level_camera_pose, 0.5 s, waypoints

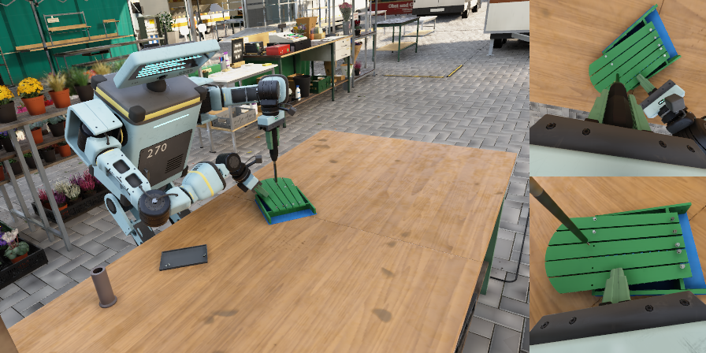R -60 678 1330, 56 79 26, 41 0 -91, 0. L -12 504 1397, 0 100 0, -58 0 -81, 32. Base. Camera 1484, -4 41 91, 100 9 0
R485669583556579526541500409000 L497626599500600500442500419032 B500500500

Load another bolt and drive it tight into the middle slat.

R485670582556579526541500409000 L498627599500600500442500419000
